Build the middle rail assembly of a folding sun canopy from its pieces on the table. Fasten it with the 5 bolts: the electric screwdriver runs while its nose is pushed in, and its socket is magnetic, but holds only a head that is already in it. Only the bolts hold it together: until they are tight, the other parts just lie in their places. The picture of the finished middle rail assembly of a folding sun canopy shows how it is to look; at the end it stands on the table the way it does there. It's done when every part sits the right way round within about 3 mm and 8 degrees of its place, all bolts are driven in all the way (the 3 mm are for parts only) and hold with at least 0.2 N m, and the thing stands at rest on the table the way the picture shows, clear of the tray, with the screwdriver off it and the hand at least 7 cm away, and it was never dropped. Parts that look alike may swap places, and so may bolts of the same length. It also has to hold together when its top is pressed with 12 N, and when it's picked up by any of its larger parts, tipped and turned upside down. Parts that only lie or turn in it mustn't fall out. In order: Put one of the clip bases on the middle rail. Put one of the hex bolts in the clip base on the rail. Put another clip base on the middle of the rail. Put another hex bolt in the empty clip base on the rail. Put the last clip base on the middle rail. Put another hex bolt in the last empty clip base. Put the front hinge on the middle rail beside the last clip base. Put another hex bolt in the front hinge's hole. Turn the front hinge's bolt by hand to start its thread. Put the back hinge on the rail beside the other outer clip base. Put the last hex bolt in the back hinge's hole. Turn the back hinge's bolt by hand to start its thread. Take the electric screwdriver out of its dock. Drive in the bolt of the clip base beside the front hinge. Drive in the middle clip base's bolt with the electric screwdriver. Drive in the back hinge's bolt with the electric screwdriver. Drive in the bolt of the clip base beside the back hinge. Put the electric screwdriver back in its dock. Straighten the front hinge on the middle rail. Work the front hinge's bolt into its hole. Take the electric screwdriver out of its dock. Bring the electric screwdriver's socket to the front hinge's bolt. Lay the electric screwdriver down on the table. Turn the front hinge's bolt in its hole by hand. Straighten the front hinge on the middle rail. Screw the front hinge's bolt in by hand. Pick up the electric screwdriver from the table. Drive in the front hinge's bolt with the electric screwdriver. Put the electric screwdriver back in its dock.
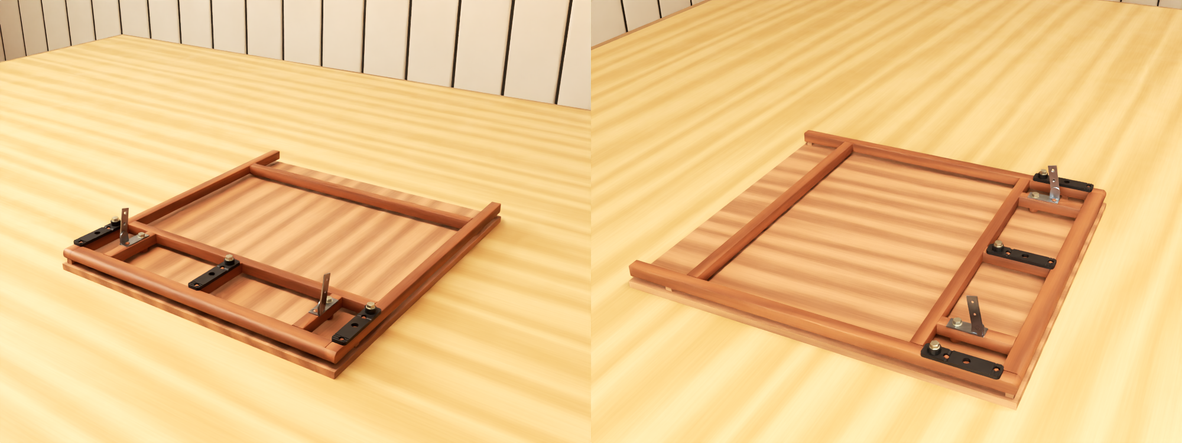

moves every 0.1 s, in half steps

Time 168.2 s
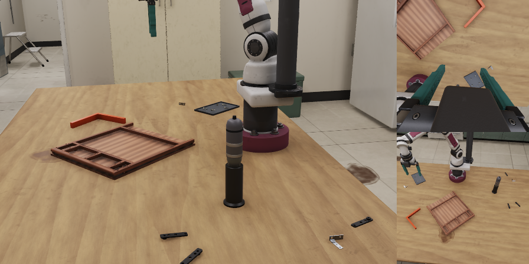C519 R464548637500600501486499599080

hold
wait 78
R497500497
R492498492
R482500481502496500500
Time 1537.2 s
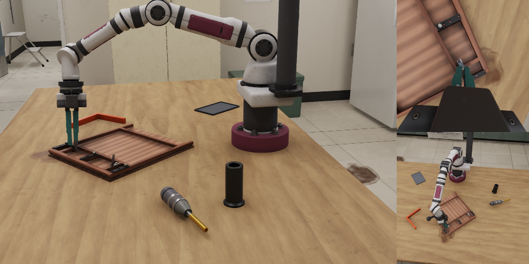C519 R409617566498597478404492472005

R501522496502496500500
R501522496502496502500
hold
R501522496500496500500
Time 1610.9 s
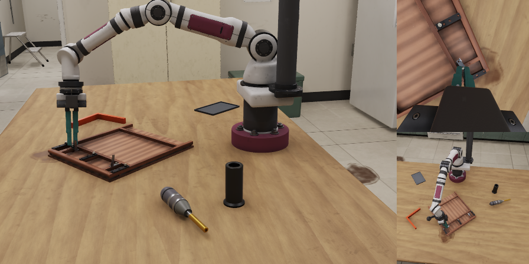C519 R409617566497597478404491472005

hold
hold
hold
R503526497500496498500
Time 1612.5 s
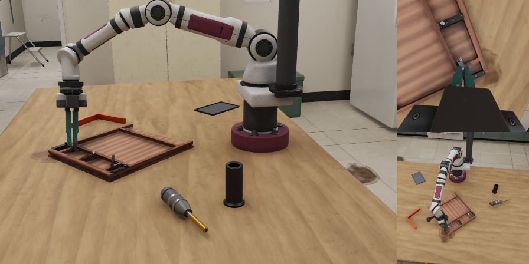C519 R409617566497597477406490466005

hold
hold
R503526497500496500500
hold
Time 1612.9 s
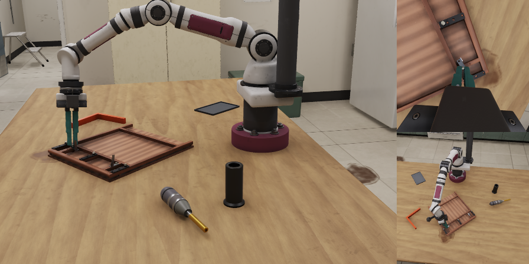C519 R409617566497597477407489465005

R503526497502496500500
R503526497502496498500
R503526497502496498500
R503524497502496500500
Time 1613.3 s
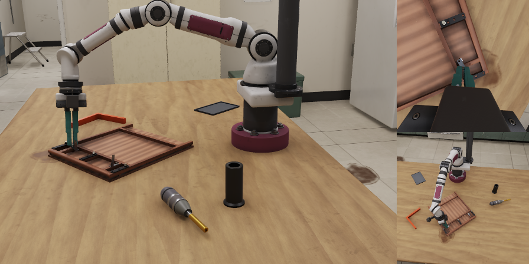C519 R409617566498597478407489464005

hold
R503524497500496500500
hold
R503524495502496500500
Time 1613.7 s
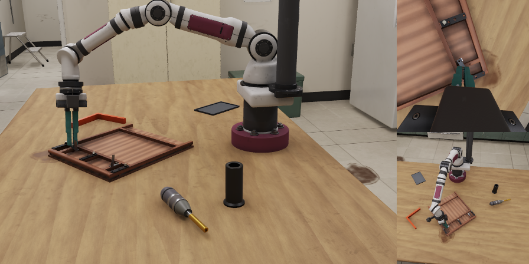C519 R409617566497597477408489463005

R503524495502496500500
hold
R503524495500496500500
R503524495500494500500
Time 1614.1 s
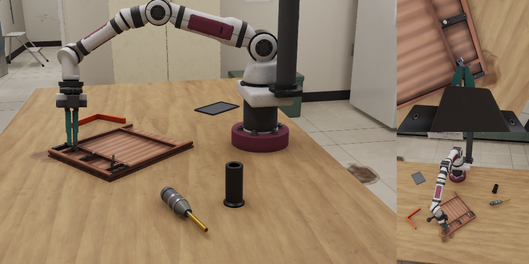C519 R409617566497597477409488461005

hold
hold
R503524495502496500500
hold
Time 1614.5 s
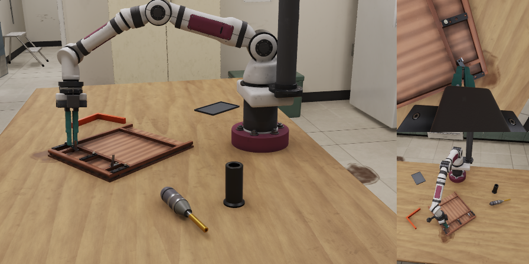C519 R409617566497597478409488460005

R503524495500496498500
R503524495500494498500
hold
hold
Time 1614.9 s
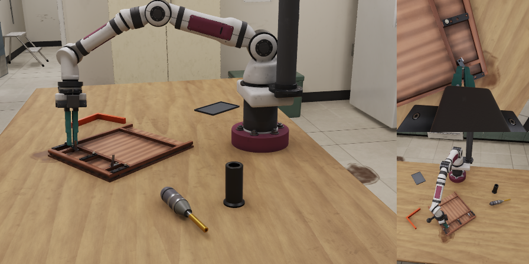C519 R409617566498597478410488458005

R503524495500496500500
hold
hold
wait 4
R503520495500498500509
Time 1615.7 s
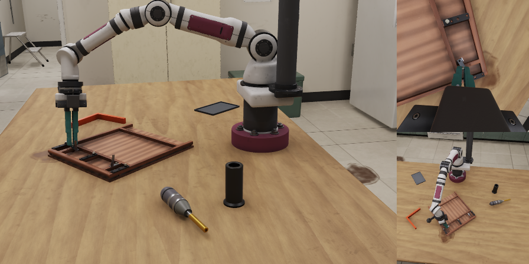C519 R409617566498597478410488457005

R503512497
R504508499501514496500
R504508499501546488500
R504508499499556485500
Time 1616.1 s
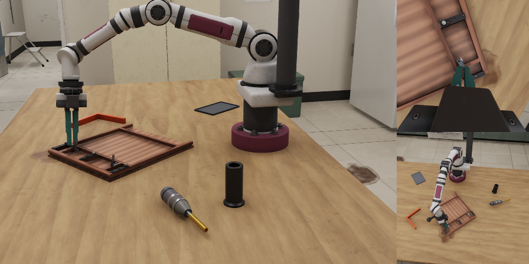C519 R409617566497598478405490470005

R504508499498536489509
hold
hold
hold
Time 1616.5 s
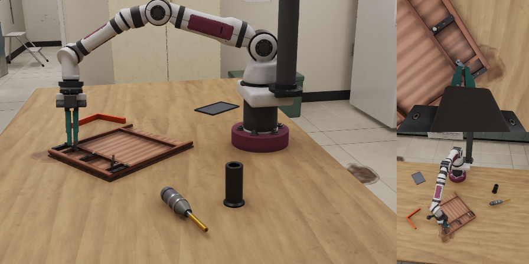C519 R409617566498597478401494485006

R502508498500502498490
hold
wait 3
R502510498
R504512499
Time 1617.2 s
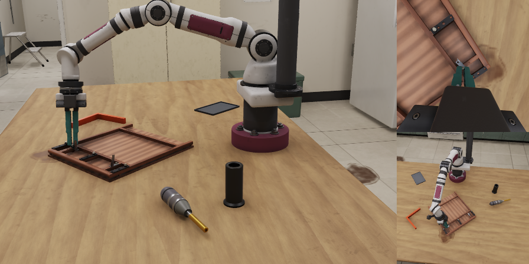C519 R409617566498597478401494486005

R504516499
R504518499
R505522497
R505526497
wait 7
R505526497502498498500
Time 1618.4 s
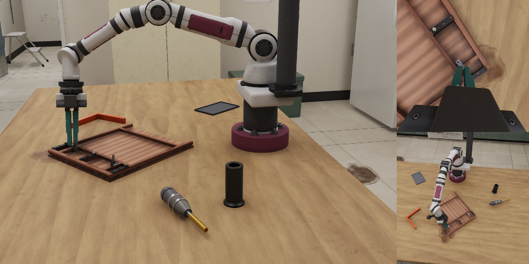C519 R409617566497597477401494486005

R503526497
hold
R503526497502498500500
hold
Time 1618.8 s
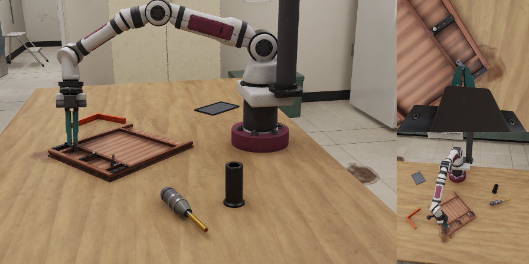C519 R409617566497597477401494485005

R501526496502498500500
hold
R501526496500496498500
R501526494
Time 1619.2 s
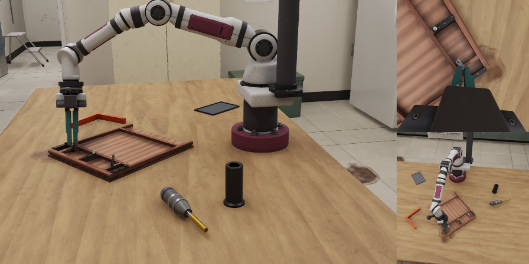C519 R409617566498597477402494483005

R501526494502498500500
R501526494502498502500
hold
R503526495500498500500
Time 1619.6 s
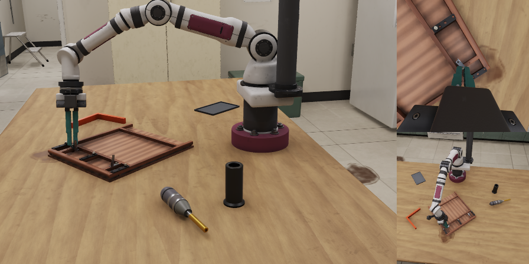C519 R409617566497597478402493482005

R503526495500496500500
hold
hold
R503526495502498498500
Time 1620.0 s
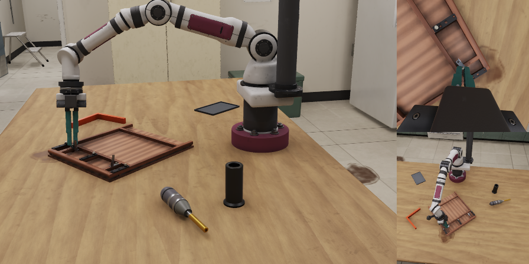C519 R409617566497597477402493480005

R503526495502496500500
hold
hold
R503526495500498498500
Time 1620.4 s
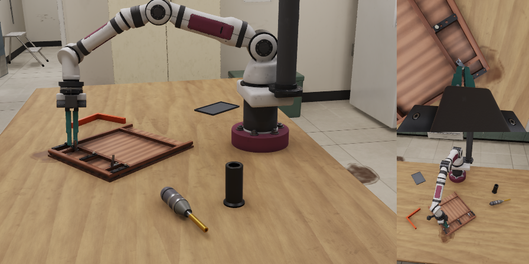C519 R409617566497597478403492479005

R503526495500496498500
hold
hold
R503526495502498500500
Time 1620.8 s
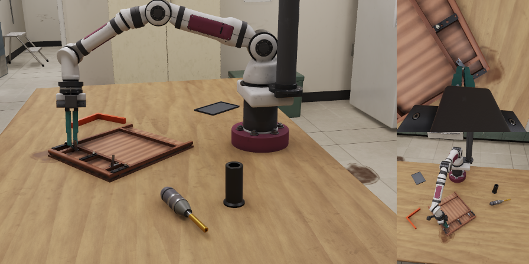C519 R409617566498597478403492478005

R503526495502496500500
hold
R503526495500496500500
hold
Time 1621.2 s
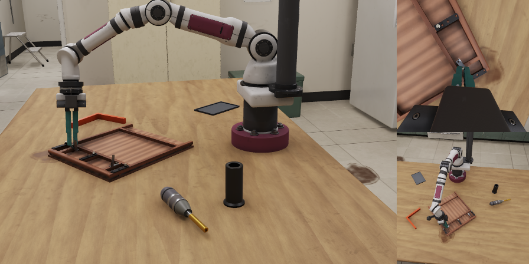C519 R409617566497597478403492476005

hold
R503526495500498498500
R503526495500496498500
R503526495502496500500
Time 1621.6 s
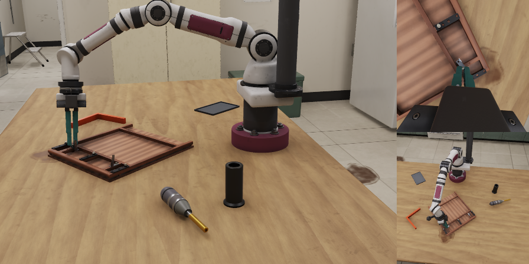C519 R409617566498597477404492474005

hold
R503526497500496500500
hold
hold
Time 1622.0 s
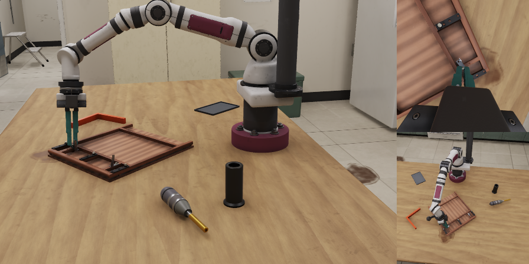C519 R409617566497597477404491473005

R503526497502498500500
R503526497502496500500
hold
hold
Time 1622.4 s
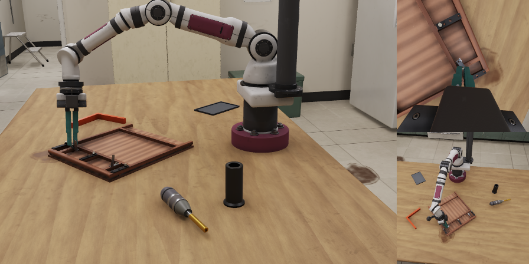C519 R409617566497597477405491471005

R503526497502496498500
hold
R503526497502496500500
hold
